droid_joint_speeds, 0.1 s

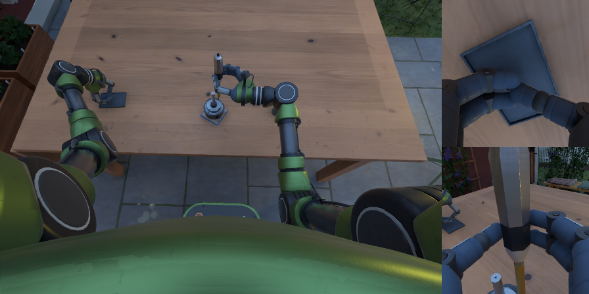R joints -5 4 99 83 -83 17, 590 23 231, 69 72 -11, 72 -69 2, 22, tips 0 -19 144, 12 20 146, -12 20 145. L joints 35 32 56 36 -70 114, 620 521 21, 0 0 -100, 91 -42 0, 0, tips 0 4 128, 12 -4 130, -12 -4 130. Torso joints 606. Base. Camera 90 4 825, 36 1 -93, 3 -100 0

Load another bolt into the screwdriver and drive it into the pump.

[0.00, 0.00, 0.00, 0.00, 0.00, 0.00, 0.94, 0.000, 0.000, 0.000, 0.000, 0.000, 0.000, 0.000, 0.000, 0.000, 0.00, 0.01, -0.05, 0.01, 0.03, -0.03, 1.00, 0.000, 0.000, 0.000, 0.000, 0.000, 0.000, 0.000, 0.000, 0.000, 0.000, 0.000, 0.000, 0.00]
